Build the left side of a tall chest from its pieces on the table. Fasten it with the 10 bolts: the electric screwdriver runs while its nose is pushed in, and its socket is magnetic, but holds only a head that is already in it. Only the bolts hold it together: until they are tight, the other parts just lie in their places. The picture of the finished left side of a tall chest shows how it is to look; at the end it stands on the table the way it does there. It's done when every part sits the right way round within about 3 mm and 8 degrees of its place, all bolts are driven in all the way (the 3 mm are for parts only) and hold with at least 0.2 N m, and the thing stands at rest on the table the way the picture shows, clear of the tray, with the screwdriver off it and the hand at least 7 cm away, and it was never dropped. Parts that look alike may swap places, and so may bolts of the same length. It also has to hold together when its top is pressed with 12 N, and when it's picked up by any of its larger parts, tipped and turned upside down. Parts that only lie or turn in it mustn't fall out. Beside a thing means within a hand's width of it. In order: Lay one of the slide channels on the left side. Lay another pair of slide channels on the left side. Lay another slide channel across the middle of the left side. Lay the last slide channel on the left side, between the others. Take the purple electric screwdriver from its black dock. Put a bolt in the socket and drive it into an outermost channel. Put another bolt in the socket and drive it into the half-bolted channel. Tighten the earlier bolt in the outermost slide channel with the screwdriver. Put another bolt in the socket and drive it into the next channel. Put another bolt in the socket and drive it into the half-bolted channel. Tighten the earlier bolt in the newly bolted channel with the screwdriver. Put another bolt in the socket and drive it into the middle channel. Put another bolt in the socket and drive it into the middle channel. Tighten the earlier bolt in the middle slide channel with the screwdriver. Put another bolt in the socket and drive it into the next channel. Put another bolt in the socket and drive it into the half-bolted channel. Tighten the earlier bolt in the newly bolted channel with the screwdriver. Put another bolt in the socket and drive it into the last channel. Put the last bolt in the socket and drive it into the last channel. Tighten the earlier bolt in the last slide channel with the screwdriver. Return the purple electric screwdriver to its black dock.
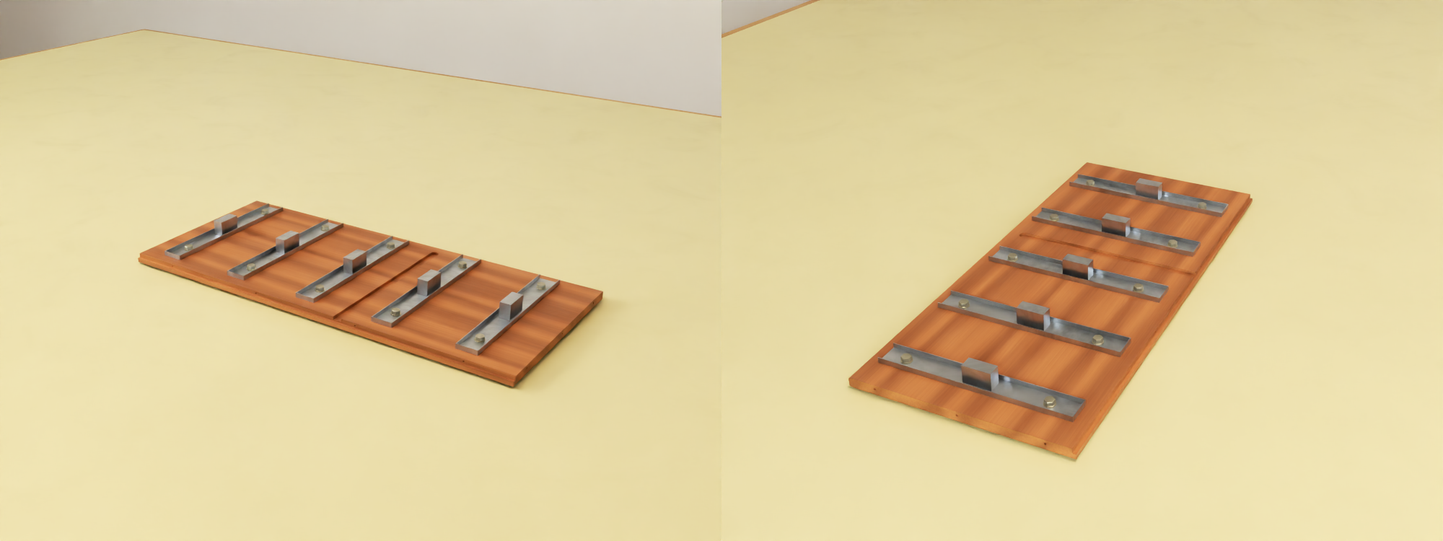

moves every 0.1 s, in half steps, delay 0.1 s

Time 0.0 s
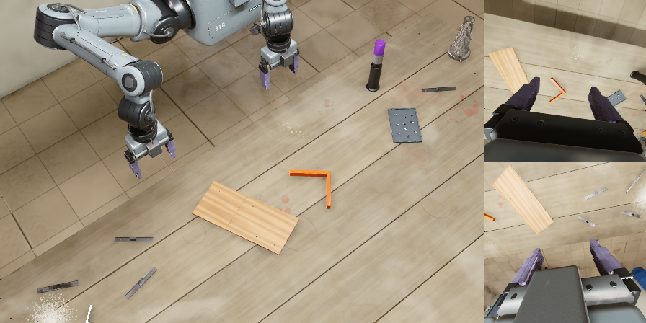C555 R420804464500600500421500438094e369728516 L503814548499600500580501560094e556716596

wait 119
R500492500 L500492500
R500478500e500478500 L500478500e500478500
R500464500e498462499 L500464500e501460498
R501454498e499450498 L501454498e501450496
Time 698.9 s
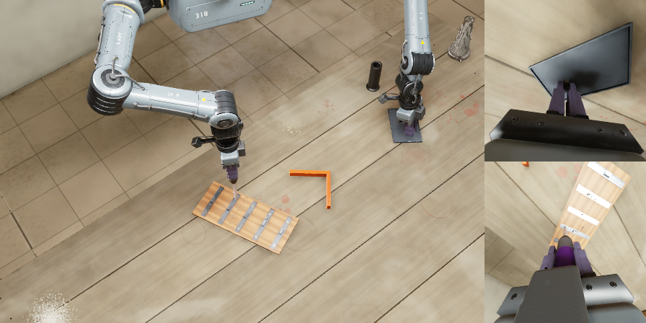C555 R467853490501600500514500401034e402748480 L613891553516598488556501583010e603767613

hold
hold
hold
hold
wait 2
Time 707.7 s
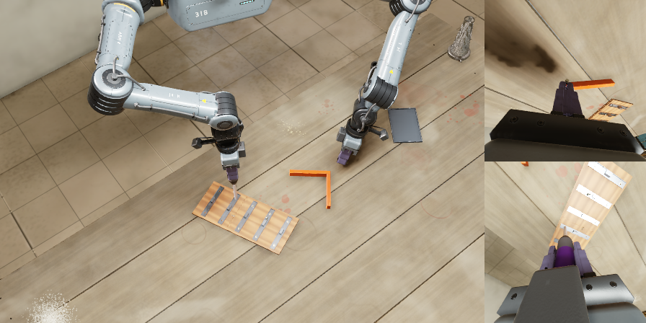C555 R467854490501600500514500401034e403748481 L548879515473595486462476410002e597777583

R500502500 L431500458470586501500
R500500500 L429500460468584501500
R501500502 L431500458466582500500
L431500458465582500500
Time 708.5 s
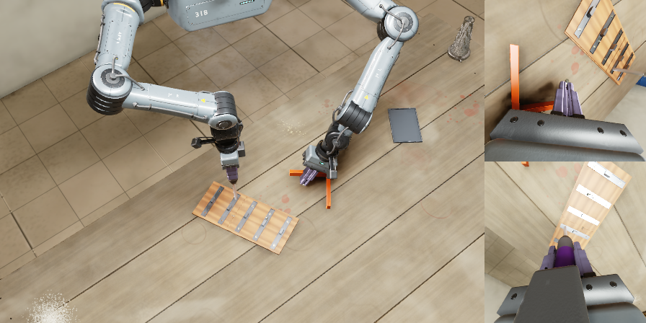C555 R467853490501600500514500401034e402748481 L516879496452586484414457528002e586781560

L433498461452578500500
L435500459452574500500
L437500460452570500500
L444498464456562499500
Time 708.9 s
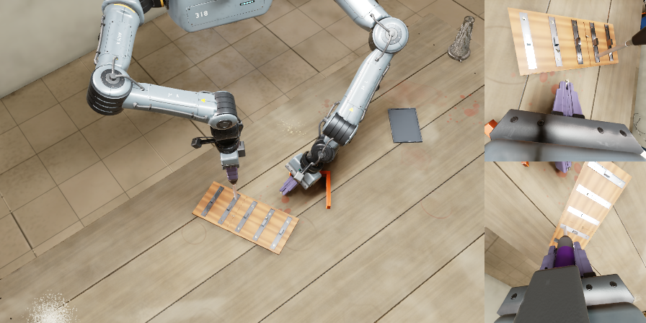C555 R467853490501600500514500401034e402748481 L501879487442580485447478582002e577781549

L452498471463550499500
L460508480470536501500
L463520483479526502500
L469530486487514500500
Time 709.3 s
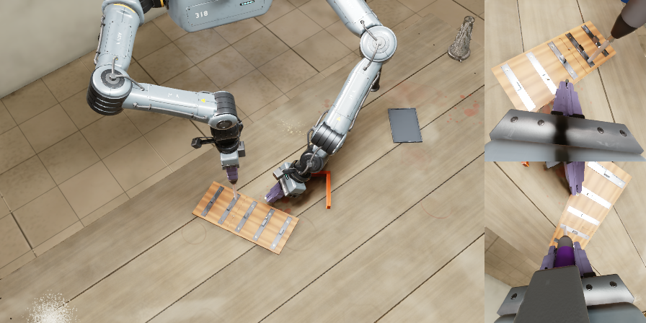C555 R467853490501600500514500401034e402748480 L492881481437576485475499597002e569782543

L473534492496506499500
L482530497
L490518497
L496512499
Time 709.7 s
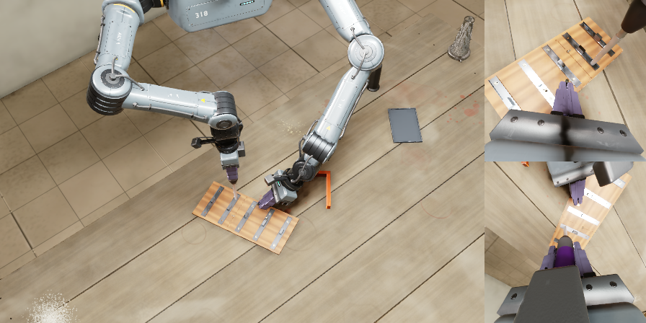C555 R467853490501600500514500401034e402748481 L487887480437576485478501598002e563785541

L498510499
L498508501
L499506502
L500506500
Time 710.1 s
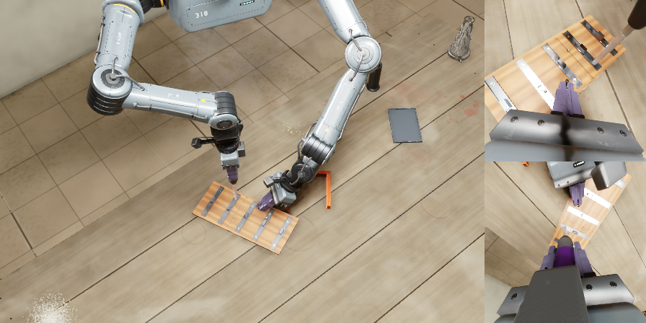C555 R467853490501600500514500401034e402748481 L487888480437576485478501598002e562786540

hold
L502506501498500499500
hold
hold
hold
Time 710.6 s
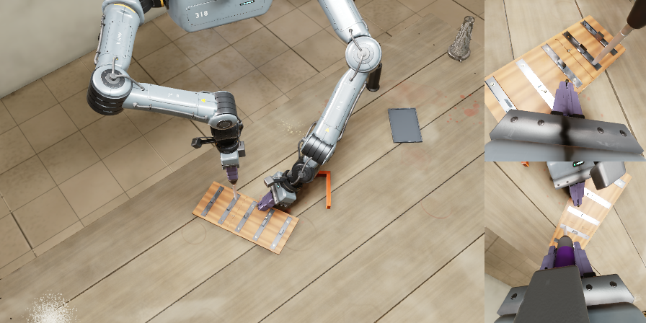C555 R467853490501600500514500401034e402748481 L487888480436576485478501598002e562786541

hold
hold
hold
hold
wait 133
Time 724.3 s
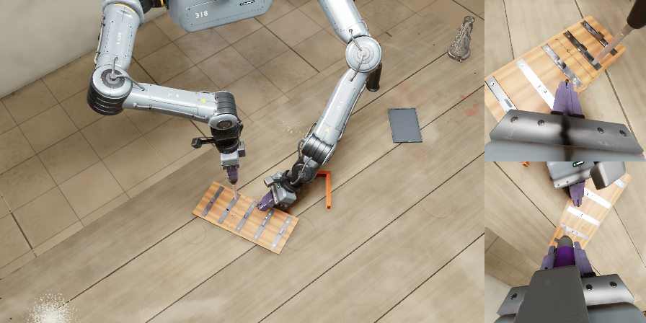C555 R467853490501600500514500401034e402748481 L487888480436576485478501598002e562786541

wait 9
R502500501500498500500
R502500501500494500500
R499498502500492500500
R499488502
R500476500
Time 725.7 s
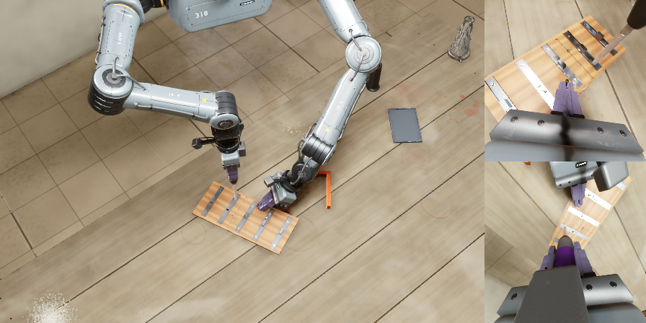C555 R467852490501600500518500402034e402748480 L487888480436576485478501598002e562786541

R500460500
R500448500e492466500 L500504500
R501438498500504500500 L500494500
R498436499500506500500 L497482503499500502500
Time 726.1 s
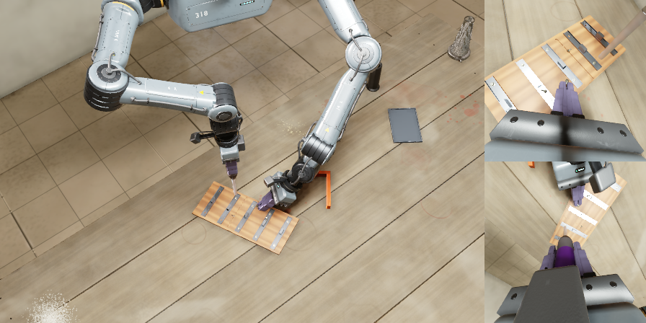C555 R467843490501600500517500402034e400741481 L487888480437576485478501598002e562786541

R500448500 L484472512498500512500
R500466500500504500500 L466470521496500522500
R499484502502502501500 L450476533492500533500
R500496500 L440480540490500541500
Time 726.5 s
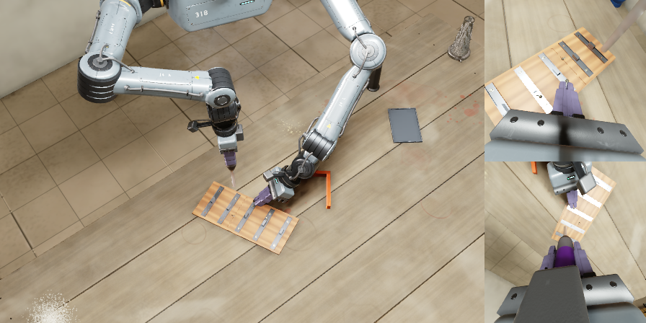C555 R467834490501600500514500401034e399737481 L481882483428567483478501598002e566788546

L445482536491500537500
L457486525494500527500
R501498498 L467488513497500518500
L474490505
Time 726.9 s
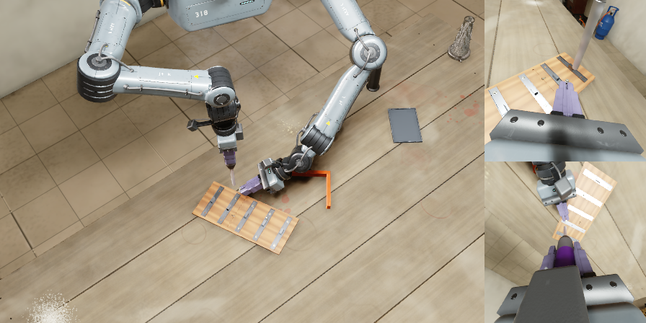C555 R467834490501600501514501401034e399737481 L470878491414546480478501597002e566795552

L485494500499500502500
L496498499
hold
hold
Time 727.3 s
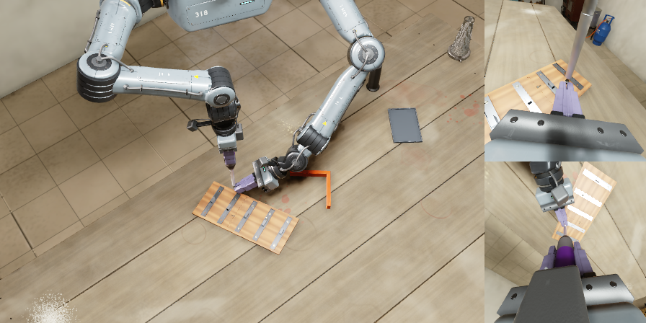C555 R467834490501600501514501401034e399737481 L468877491413545480478501597002e566796552

hold
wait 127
L500496500
L500494500
L500494500
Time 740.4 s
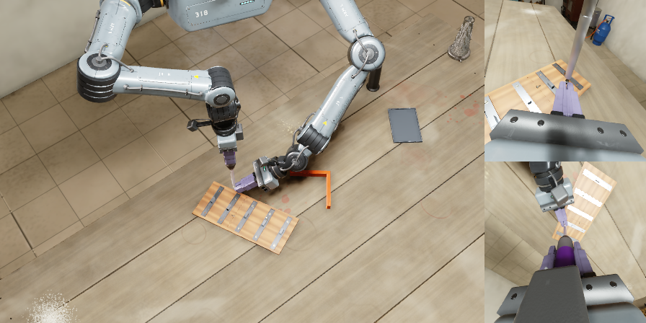C555 R467834490501600501514501401034e399737481 L468877491413545480478501597002e566795552

L498494499
L498492499
hold
L501494498
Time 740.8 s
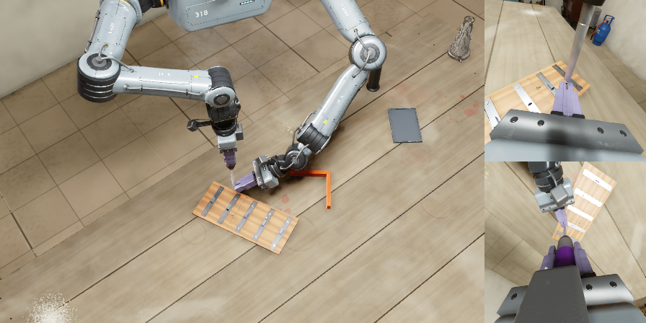C555 R467834490501600501514501401034e399737481 L468876491413545480478501597002e567795552

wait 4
L500498500
hold
hold
hold
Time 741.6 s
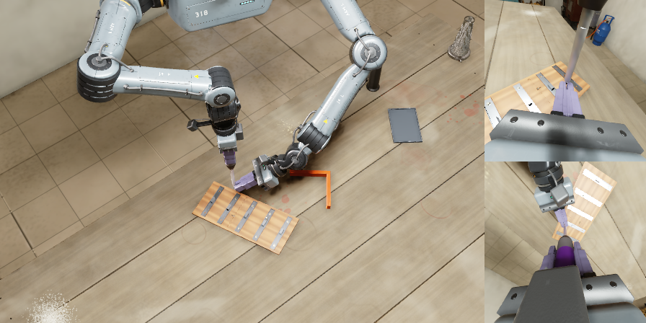C555 R467833490501600501514501401034e399737481 L468875491413546480478501597002e567795552

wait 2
R500500500498482499500e502490501
R500500500498444499500 L500498500
R501498498500416500500
R501498498500408500500e506482502 L500496500
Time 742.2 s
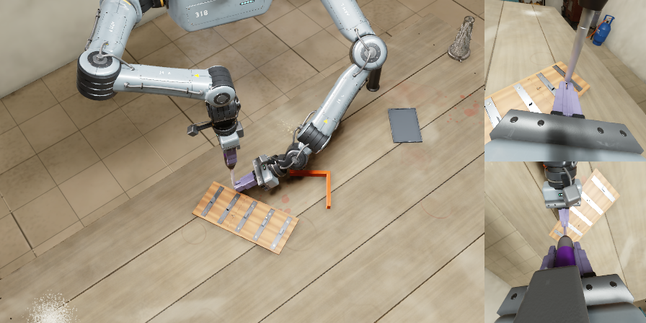C555 R467833490501600501550501413034e399735481 L468875491413546480478501597002e567795552

R500500500499404498500
R500500500499404498500
R500500500498406499500e511478503 L498496499
R500498500498406499500
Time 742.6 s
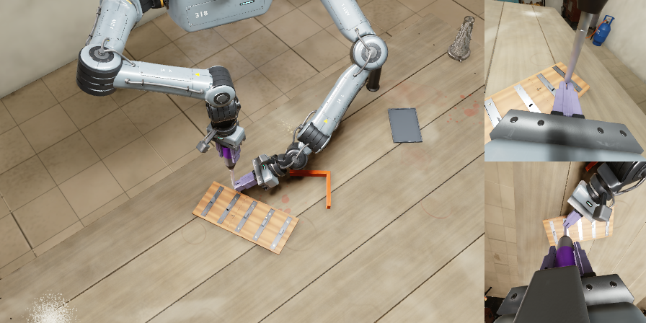C555 R467834491500600501595500469034e401730482 L468875491413545480478501597001e568795552

R501498498500406500500
R501498498500406500500e511480503
R500498500498424499500
R500500500498462499500
